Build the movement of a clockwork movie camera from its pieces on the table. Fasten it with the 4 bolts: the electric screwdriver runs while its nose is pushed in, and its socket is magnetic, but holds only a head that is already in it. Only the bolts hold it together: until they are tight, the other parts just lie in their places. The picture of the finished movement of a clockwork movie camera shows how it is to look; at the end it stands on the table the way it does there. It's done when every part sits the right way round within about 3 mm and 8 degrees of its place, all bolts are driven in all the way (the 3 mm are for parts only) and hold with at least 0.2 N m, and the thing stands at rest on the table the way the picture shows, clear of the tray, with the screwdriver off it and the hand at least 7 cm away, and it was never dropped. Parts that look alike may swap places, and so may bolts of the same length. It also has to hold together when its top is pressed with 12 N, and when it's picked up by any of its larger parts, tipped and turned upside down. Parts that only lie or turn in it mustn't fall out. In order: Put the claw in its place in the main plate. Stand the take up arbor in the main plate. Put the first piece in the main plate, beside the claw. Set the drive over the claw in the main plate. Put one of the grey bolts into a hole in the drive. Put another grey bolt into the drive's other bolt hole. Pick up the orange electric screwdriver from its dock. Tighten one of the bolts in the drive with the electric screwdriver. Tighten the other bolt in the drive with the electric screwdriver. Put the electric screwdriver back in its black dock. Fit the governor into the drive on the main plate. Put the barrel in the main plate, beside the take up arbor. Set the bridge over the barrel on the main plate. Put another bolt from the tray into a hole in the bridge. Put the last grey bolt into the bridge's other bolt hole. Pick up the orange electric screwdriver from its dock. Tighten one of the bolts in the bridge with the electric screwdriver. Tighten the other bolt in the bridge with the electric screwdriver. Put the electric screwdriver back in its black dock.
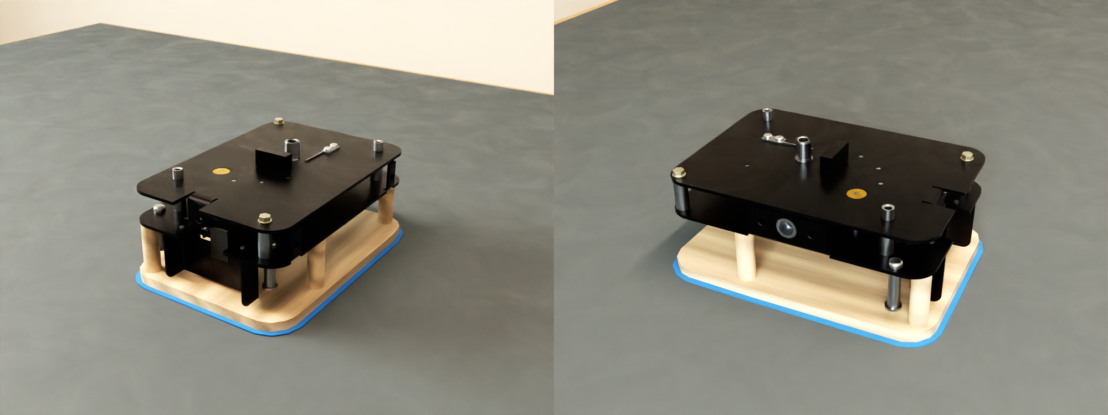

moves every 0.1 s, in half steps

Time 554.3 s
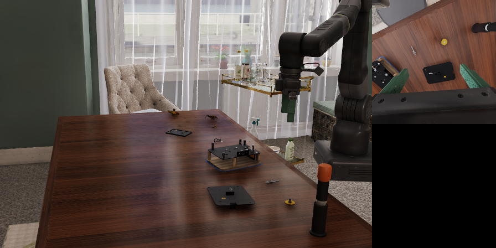C516 R581587583499600500493500400110e647490636

R501498502
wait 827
R498500510
R494502519500498500493
R489506540500494500500
R484512560500492500486
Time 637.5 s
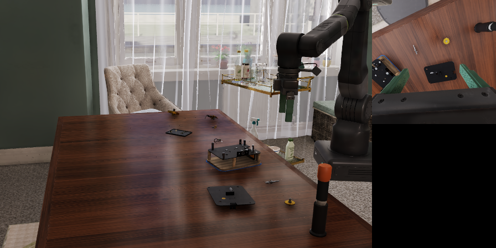C516 R579588588500600500496500400103e647490638

R479516576500490500500
R475520590500488500493
R472524594500486500500
R471526592500486500494
R471528592502486499500
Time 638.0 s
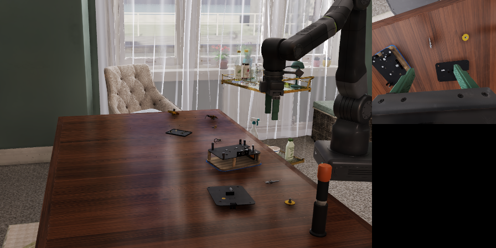C516 R572594611500600499507499400083e645489644

R473528595502488499493
R473530595501488502500
R474532593501486502493
R475534590502486499500
R475536590502488499493
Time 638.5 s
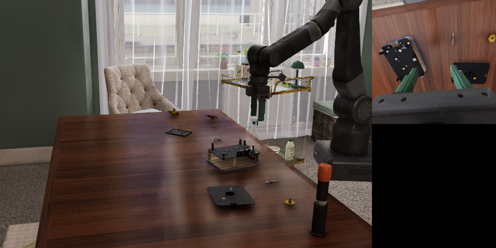C516 R565603637501600499520499402069e639490648

R473536591503488501500
R471534592503486501493
R472534589500486500500
R473536586500486500494
R474536588503488501500
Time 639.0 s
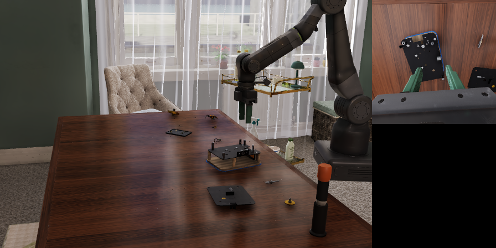C516 R557613662502600499533499405049e626494653

R473534591503488501493
R473536591502486499500
R473540591500486500494
R472542589500488500500
R472542589503488501497
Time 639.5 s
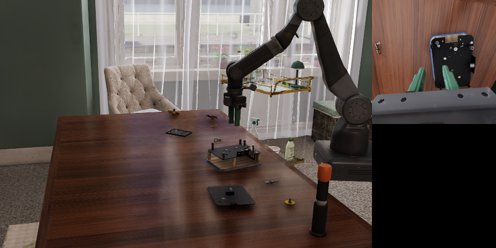C516 R549624687502600500544499410036e611501664

R473542586503488501500
R474540584500488500500
R475540581500488500500
R475540581503488501500
R476542583503488501500
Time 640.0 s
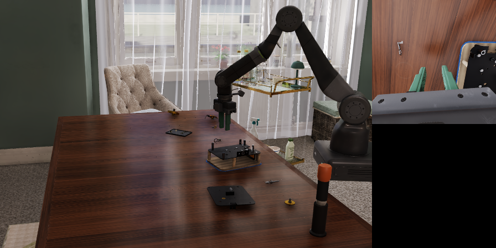C516 R542635711502600500554499416033e598512677

R477544585500488500503
R477544580500488500500
R478544575502490499500
R483540558503492501500
R487534541501494502503
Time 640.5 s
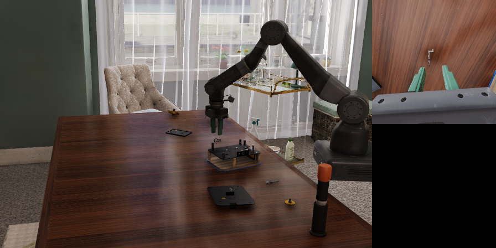C516 R535648732503600501563499422036e588526690

R491522521501496502496
R495512507
R498504501
hold
hold
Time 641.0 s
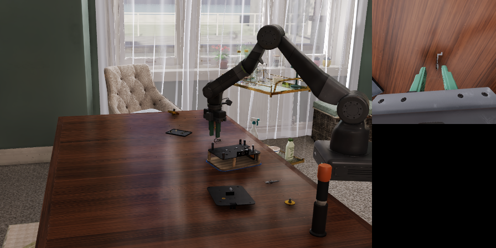C516 R534652735502600501564499423032e586530693

hold
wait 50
R504500495
R507502492
R511504487
R516508483
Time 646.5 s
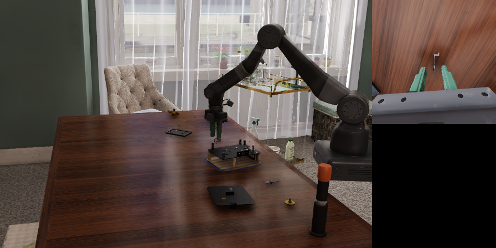C516 R535653733502600501564499423032e586529692

R515512485
R512514489
R509510491
R506502490
R506498490
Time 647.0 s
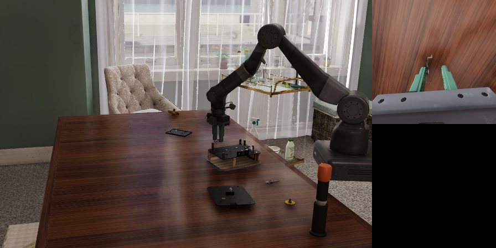C516 R538656731502600501564499423032e586529691

R507498492
R507498492
R507498492
R504498491
R503498492
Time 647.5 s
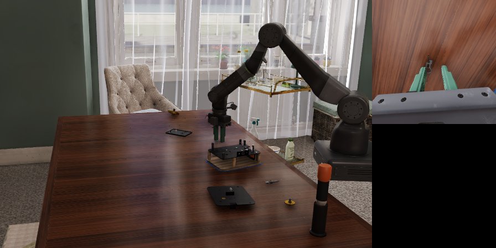C516 R539655729502600501564499423032e586528690

R497496495
R491492500
R485488506
R484488508
R488490507
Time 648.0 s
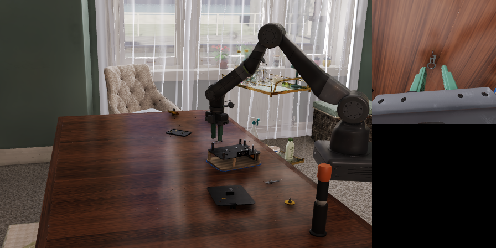C516 R536653730502600501564499423032e586528690

R490494503
R494496501
hold
hold
hold
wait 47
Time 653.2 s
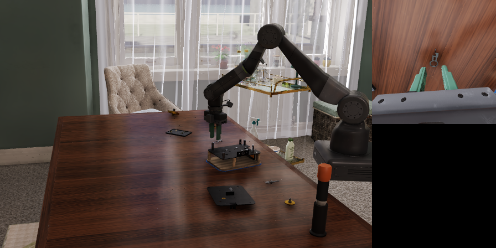C516 R534653730502600501564499423032e586529690

R501502497500500500496
R501508497500504500500
R501514497500504500494
R504518498500504500504
R504516498
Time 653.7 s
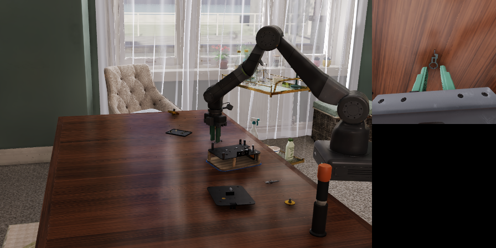C516 R534657730503600501562499421026e584531690

R504512498
R502506499
hold
hold
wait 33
R502500499
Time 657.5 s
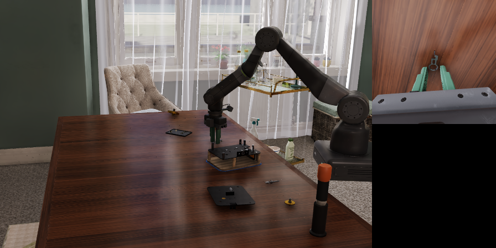C516 R534658730503600501562499421026e583532691

R502502499500500500496
hold
hold
R502498499500500500496
hold
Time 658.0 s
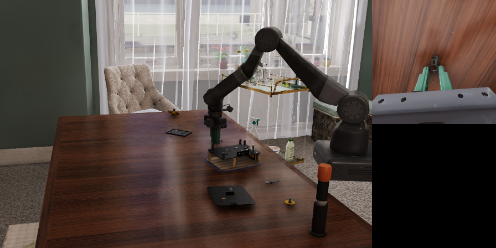C516 R534658730503600501562499421020e583532691

R502498499500500500496
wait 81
R499496498
R499490498
R502482495
R504474491501500502500
R508462480499502503500
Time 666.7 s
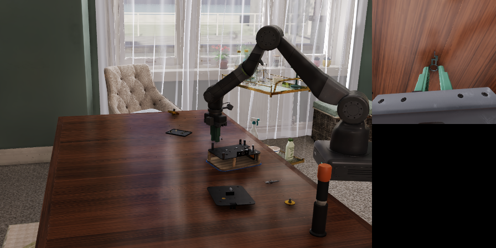C516 R534655729502600501562499421020e585530690

R511450469500504504500
R520446451499506507500
R527446439499506507500
R530452428497508508500
R532460420497510511500
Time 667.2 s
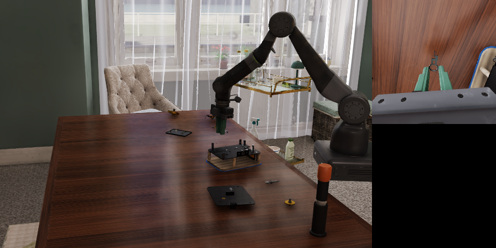C516 R540641715496600500557503418020e595515680

R535466416497510511500
R535470416497508511500
R533474417498508513500
R533478417498510513500
R534486414497510511500
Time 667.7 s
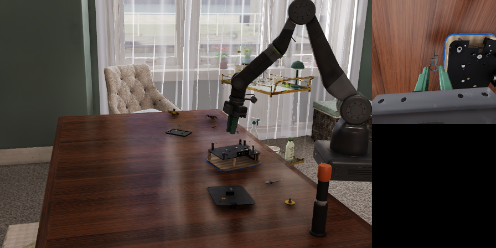C516 R549634692484599499549507413020e609503667

R536494413495510512500
R534506419495508512500
R530516428496506509500
R521520446497506506500
R514520466498504505500
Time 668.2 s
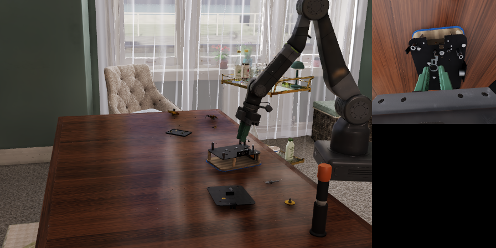C516 R557636672475597498541508409020e615499657

R507518483
R502512495
R500506500
hold
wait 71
R502500499
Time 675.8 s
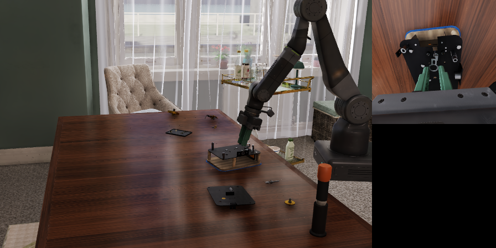C516 R557639669474596497541508409020e612500656

R502506499
R502512499
R500520500
R502522499
R504516498
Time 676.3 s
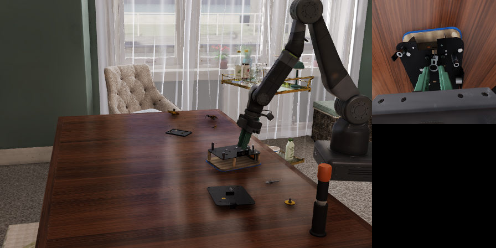C516 R557644669474597497541508409020e608503656

R505508497
hold
hold
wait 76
R502500499
R502502499
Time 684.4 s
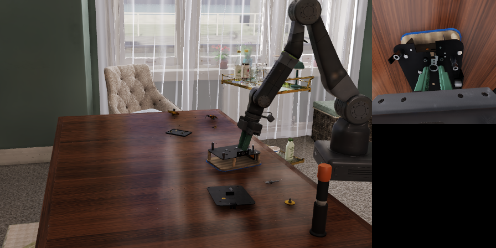C516 R558645669474596497541508409020e607503655

R500502500
R500502500
hold
R500504500
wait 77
R500502500
hold
hold
hold
hold
hold
hold
hold
hold
hold
hold
hold
hold
hold
hold
hold
hold
hold
hold
hold
hold
hold
hold
hold
hold
hold
hold
hold
hold
hold
hold
hold
hold
hold
hold
hold
hold
hold
hold
hold
hold
hold
hold
hold
hold
hold
hold
hold
hold
hold
hold
hold
hold
hold
hold
hold
hold
hold
hold
hold
hold
R501502502
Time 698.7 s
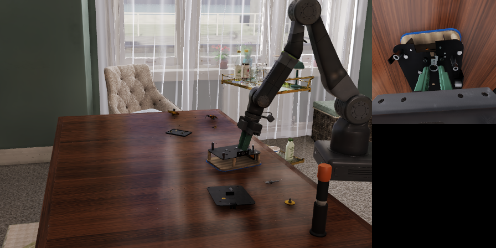C516 R558645669474597497541508409020e607504655

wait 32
R501500502
hold
hold
hold
hold
hold
hold
hold
hold
hold
hold
hold
hold
hold
hold
hold
hold
hold
hold
hold
hold
hold
hold
hold
hold
hold
hold
hold
hold
hold
R500500500500500500515
R500500500500500500504
hold
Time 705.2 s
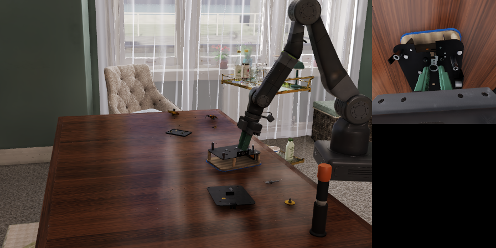C516 R557645669474597497541508409020e607504655

hold
R502502499
hold
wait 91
R501498502
R501494502
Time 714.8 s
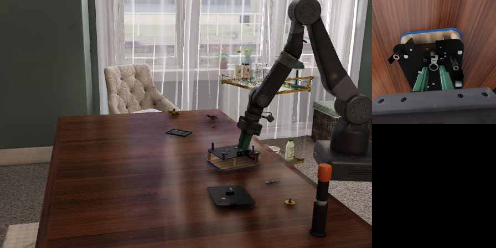C516 R557645669474597497541508409024e607504656

R503484501
R504474495501502497504
R509466482502504490500
R512460467502504483503
R514462450502506474500
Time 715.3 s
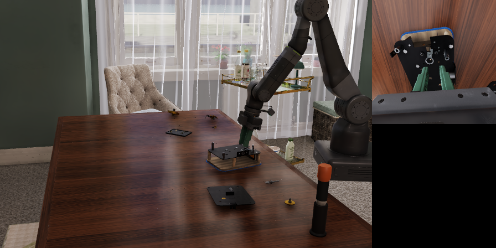C516 R559638665481598499539506408027e614500653

R516464435502508465500
R518470427505510459500
R523478423506512456503
R524492422507512453500
R523502423507512453505
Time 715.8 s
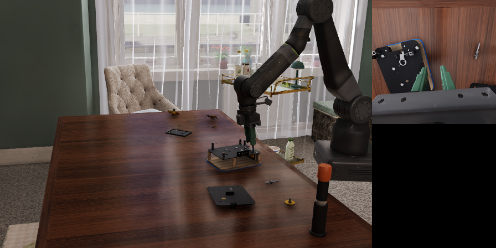C516 R564631645519598504530498405030e611502643

R522514421508512455500
R522524416508510455500
R523532418508510455500
R521536424509510457500
R517542433509510461500
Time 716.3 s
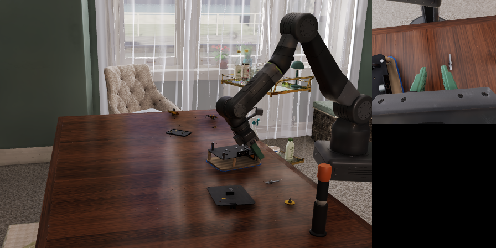C516 R569637623558581509519497402032e594519627

R514548441509508466500
R511546456507506474500
R510540472505504484500
R509528486503502492500
R506516495
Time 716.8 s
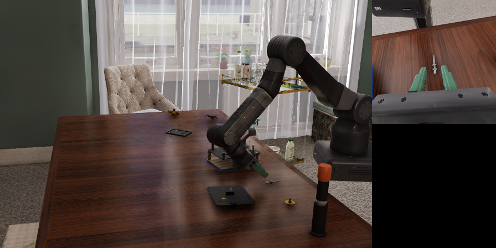C516 R572649612574566511514500401032e584536617

R503508501
hold
hold
hold
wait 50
R503498501499500498492
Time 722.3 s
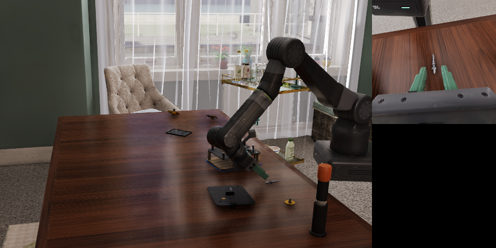C516 R572650612574566510514500401032e583537616

R504502503
R505506502498500501484
R508506503
R508508503
R508514503
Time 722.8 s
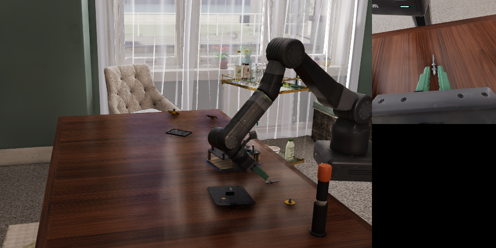C516 R573652612575566510514499401016e583538616

R510518502
R510518502
R508516503
R506512503
R504506503
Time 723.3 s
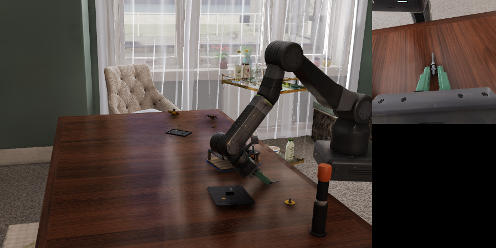C516 R575657612575566510514499401016e582540615

hold
hold
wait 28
R501500502500500500497
hold
hold
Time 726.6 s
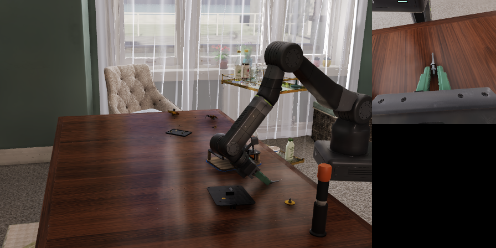C516 R575657613575565510514499401013e582541615

hold
R503500501501500502497
hold
R502500499498500501497
hold
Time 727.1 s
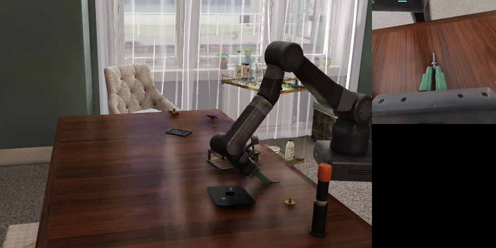C516 R575657613575566510514499401006e582541615

R503500501500500500500
hold
hold
R503500501498500501507
hold
R503500501500500500500
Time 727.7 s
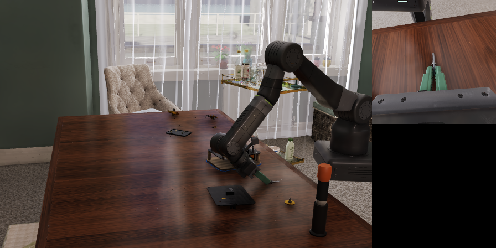C516 R575657612575566510514499401006e582540615

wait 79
R503500501500500500490
R501498502
R498494501
R495484503498500501500
R495472507497500504500
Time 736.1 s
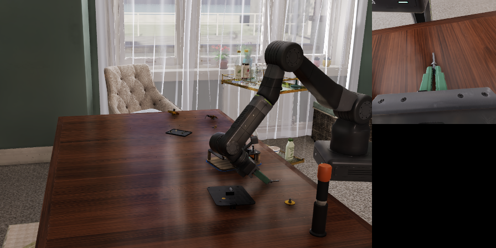C516 R574655613575566510514499401006e582540615

R491458514496500509500
R486444516492498515500
R480434526486496525500
R477428537482494534500
R471428544479494542500
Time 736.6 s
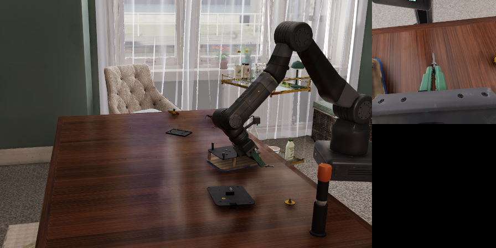C516 R569640619560580504517492402006e593521625

R466432547478492548500
R464440548479492550500
R464448548480492551500
R463458551480490553500
R464468555480490553500
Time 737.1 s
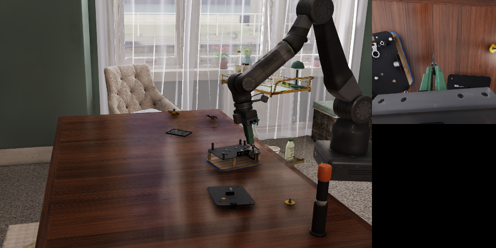C516 R559624632516598488532484407006e614501642

R462480556480490553500
R460488553481490555500
R461498550484492556500
R463508549485492553500
R466516547487492548500
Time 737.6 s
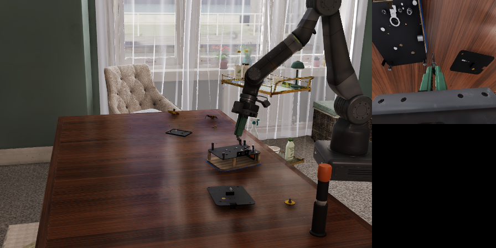C516 R548623646468590471548489413006e623495654

R473520539490494541500
R477524530494496535500
R482530525495496530500
R487536523495496525500
R492528515497496515500
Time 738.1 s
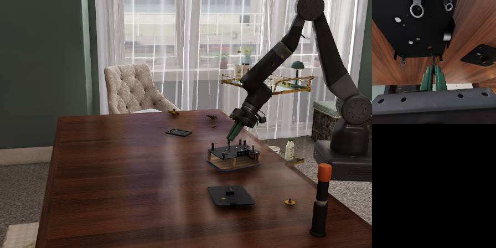C516 R542631655443574464553499415006e612501666

R498516505498498505500
R504508498
R504502498
hold
hold
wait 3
